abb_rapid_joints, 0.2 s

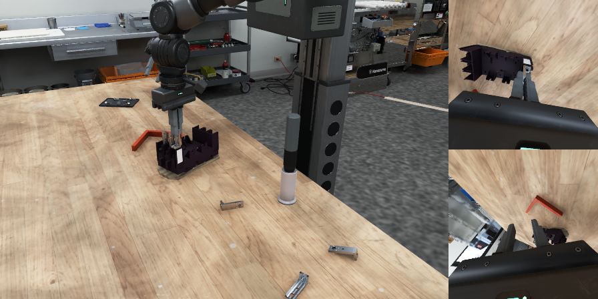R joints 74 45 -95 122 -36 -39 50, 532 -139 188, 55 44 -71, -81 9 -57, 34. L joints 96 24 -121 80 -63 10 79, 590 253 142, 0 0 -100, 93 37 0, 4. Torso joints 782. Base. Camera 889 1140 540, -40 -80 -44, -89 45 -1
T_ROB_R: MoveAbsJ [74.2,45.3,-94.9,122.4,-36.1,-38.9,49.7], vmax, fine, tool0;
T_ROB_R: g_MoveTo 34.2;
T_ROB_L: MoveAbsJ [95.6,24.2,-120.9,80.0,-62.6,10.0,78.6], vmax, fine, tool0;
T_ROB_L: g_MoveTo 3.9;
Set_torso [782.5];
Set_base [0.0,0.0,0.0];

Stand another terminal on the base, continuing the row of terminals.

T_ROB_L: MoveAbsJ [95.0,24.0,-121.0,79.6,-62.3,9.6,78.5], vmax, fine, tool0;
T_ROB_L: g_MoveTo 0.0;
